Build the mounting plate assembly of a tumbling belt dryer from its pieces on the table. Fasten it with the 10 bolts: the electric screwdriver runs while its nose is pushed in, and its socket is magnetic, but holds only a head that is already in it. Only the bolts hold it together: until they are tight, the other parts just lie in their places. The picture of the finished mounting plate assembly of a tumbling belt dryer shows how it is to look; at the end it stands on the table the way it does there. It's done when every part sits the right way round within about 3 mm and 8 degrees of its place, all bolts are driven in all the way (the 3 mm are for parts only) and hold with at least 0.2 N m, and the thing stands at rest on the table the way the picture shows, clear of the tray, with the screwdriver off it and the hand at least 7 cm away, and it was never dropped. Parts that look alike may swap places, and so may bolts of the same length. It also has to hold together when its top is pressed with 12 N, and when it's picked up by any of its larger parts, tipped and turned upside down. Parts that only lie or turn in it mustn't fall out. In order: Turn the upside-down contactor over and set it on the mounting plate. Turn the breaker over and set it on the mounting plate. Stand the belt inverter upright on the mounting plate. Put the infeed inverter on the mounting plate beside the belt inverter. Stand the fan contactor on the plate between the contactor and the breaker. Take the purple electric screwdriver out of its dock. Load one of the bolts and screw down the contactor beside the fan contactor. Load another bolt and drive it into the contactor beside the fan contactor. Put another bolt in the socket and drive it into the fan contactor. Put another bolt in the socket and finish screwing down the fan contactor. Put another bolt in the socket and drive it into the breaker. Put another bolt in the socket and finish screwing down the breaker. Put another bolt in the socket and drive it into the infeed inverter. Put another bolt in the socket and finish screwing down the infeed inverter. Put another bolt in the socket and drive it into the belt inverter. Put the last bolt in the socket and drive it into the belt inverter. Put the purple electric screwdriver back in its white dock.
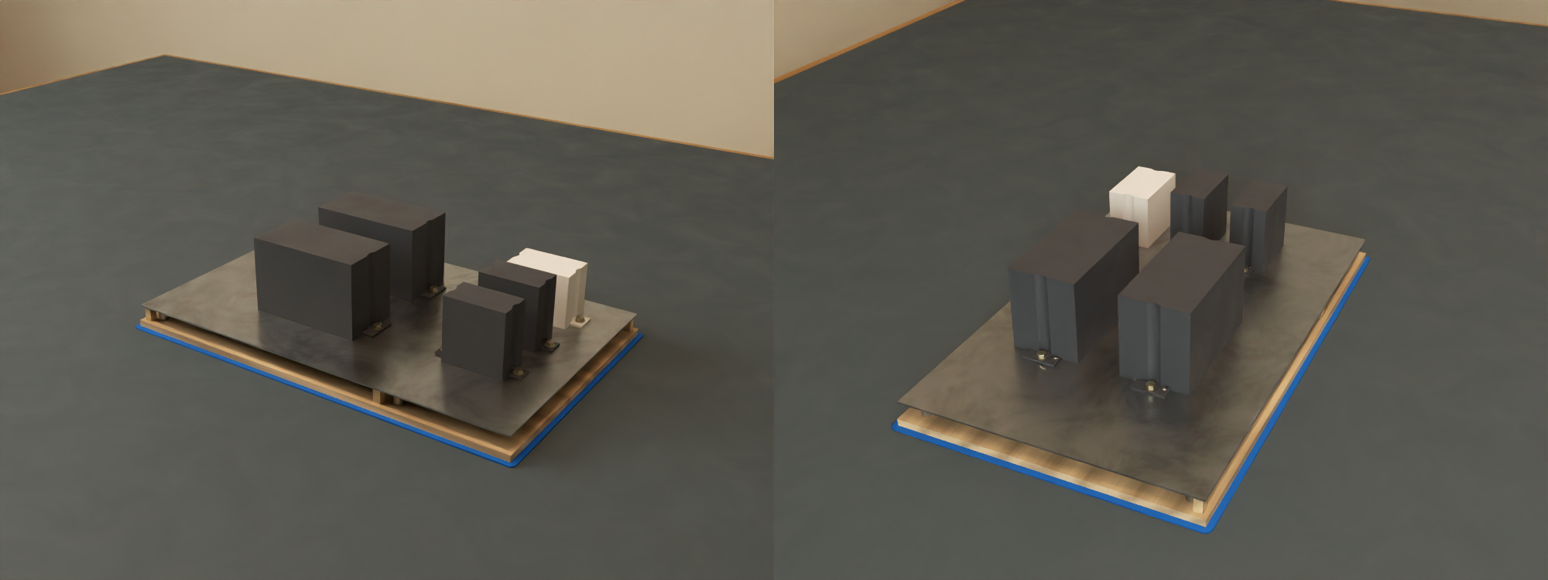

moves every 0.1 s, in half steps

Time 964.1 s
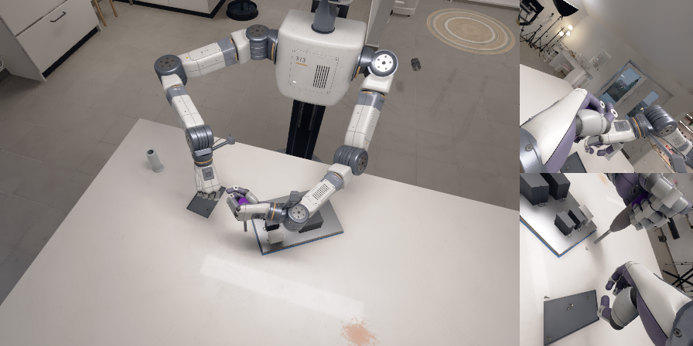C556 R462722381479597512539519410004t518533606i518561608m506543574r490540566l479539559e426666470 L482690365432496573571520568000t537435602i520464571m505466571r492471569l479472569e587706406

L502434502t497496498r498487479
L510436502
R506502496498502500500 L524446508
R514508492496504500500 L542458517e550506493
R526520482496508498500 L562472523
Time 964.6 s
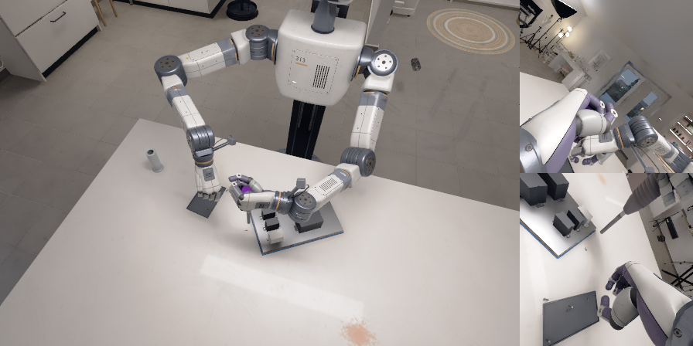C556 R463723380479597511538518409004t518533606i518561608m506543574r490540566l479539559e426666470 L486676367431496573571520568000t537435602i520464571m506466571r491471569l479472569e594705403

R538532472494512496500 L576482531e584524505
R550542463490516496500 L586488533498500502500
R559548455488520496500 L592490535
R567552451486522494500 L594490533
R569552451486522494500 L592490531e588512521
